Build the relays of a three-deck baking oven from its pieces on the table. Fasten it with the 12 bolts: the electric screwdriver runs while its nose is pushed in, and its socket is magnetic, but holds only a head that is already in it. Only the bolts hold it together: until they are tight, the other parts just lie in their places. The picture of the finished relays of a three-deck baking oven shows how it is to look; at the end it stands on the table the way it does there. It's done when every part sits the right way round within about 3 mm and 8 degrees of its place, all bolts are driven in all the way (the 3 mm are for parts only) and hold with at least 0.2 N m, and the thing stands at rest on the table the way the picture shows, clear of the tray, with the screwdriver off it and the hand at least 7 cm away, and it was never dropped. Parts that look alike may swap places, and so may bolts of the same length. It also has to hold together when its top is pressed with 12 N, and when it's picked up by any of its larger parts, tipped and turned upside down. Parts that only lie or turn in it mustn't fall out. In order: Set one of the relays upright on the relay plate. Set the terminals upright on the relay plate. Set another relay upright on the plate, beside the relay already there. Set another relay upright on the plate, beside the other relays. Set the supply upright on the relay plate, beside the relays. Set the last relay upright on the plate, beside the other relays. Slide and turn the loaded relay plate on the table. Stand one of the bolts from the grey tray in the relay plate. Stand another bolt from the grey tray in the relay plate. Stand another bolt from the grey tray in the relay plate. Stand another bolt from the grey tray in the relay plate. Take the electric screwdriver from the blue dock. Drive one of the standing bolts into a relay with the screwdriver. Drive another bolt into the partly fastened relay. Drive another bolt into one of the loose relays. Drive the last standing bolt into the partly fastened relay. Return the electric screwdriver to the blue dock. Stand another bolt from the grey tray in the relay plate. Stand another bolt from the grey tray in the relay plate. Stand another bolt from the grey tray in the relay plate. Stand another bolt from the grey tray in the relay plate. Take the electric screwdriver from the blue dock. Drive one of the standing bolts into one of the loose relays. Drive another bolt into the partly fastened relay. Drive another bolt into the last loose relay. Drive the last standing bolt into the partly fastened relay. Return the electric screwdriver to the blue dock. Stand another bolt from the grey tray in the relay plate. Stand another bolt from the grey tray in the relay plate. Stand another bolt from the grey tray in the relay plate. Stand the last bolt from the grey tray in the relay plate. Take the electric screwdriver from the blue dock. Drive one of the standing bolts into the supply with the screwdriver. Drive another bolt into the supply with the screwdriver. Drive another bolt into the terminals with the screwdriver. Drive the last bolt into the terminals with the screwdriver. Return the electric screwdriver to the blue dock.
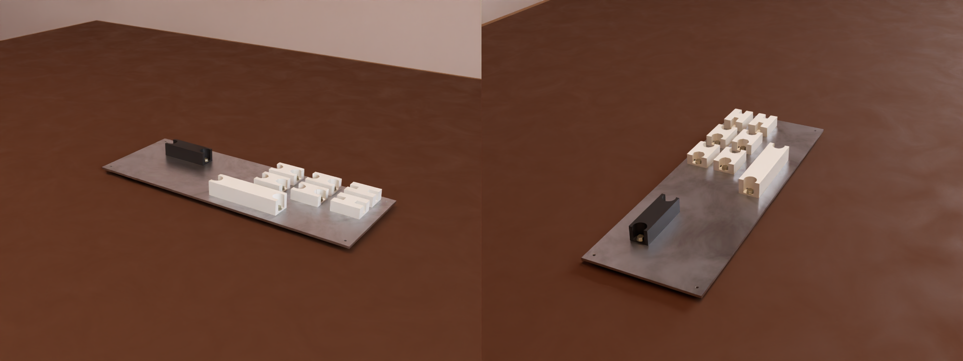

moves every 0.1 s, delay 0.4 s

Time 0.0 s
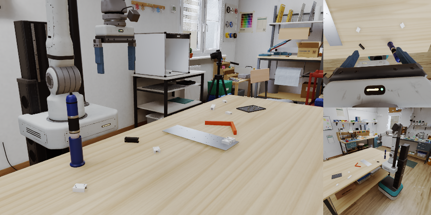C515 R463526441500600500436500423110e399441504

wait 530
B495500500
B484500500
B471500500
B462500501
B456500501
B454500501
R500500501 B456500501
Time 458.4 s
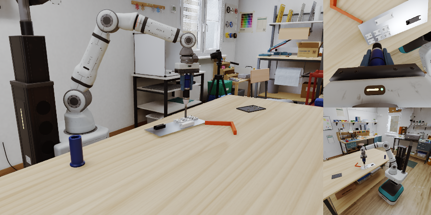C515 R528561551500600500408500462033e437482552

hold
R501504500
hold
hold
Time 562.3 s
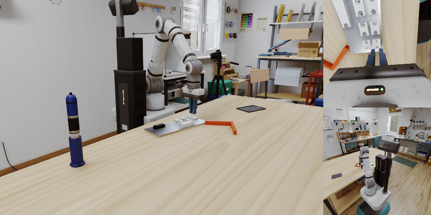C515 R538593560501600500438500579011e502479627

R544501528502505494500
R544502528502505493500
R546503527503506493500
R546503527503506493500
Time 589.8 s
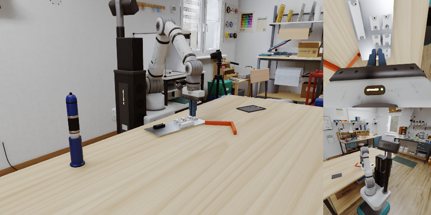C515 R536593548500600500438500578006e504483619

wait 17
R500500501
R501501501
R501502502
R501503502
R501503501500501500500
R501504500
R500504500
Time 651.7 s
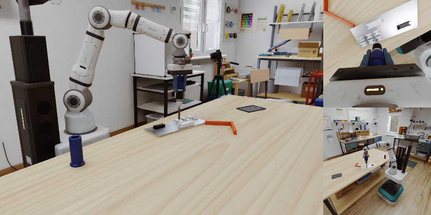C515 R519562545500600500408500462033e429478550

hold
R500504501
hold
hold
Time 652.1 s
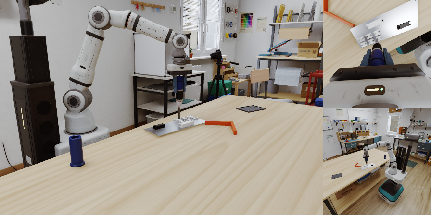C515 R519563545501600500408501462033e429478550

R500504500
hold
hold
hold
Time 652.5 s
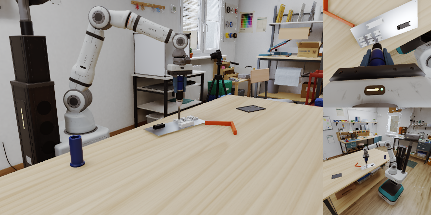C515 R519563545500600500408500462033e429478550

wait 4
R500503500
R500501500
R501500501500500501500
R503500503499500502500
R506501506497500504500
R509502509496500506500
R511503510495500508500
R513504512494500509500
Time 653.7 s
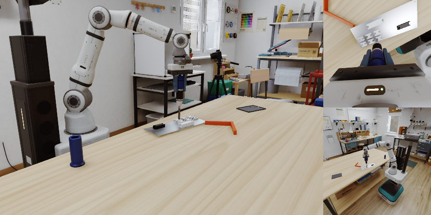C515 R519562545500600499408499462033e430478550

R514504512493500509500
R514505512493500509500
R514506511494500509500
R513507510494500509500
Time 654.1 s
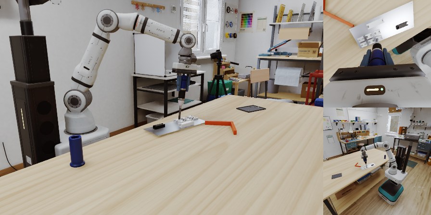C515 R523562548489599491408486462033e437482552

R511507509494500508500
R508507508495500506500
R505504505497500504500
R502500501
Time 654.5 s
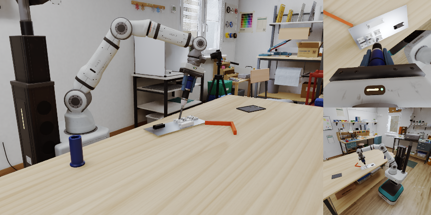C515 R529564552474594479412468465033e451490557

R500495500
R500488500
R501486501
hold
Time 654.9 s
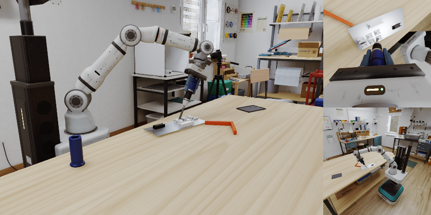C515 R532565555465590472416457468033e461497560

hold
hold
hold
hold
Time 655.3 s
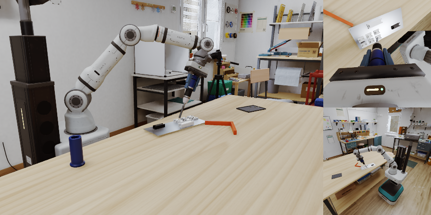C515 R532562555466590473415458467033e460497560

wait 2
R500497499
R500494498501500499500
R502490497504500495500
R504487495507500491500
R507486492511500487500
R509486489514500484500
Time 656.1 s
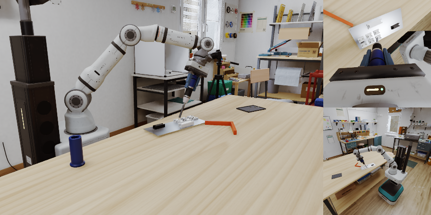C515 R532561555466590473415458467033e460497560

R509489488513501483500
R508494490511501485500
R506499494508500490500
R503501496505499495500
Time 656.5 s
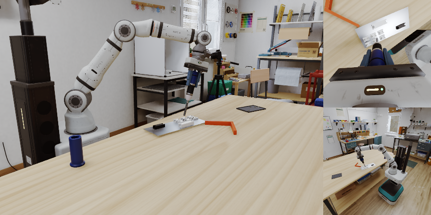C515 R535557553480597485410476463033e455492557

R501501498502500498500
hold
R500499500
hold
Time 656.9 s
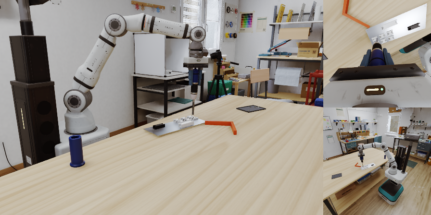C515 R538555549499600499408498462033e446486551

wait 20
R500500501
R499501503
R499503503
R499504503
R499505501
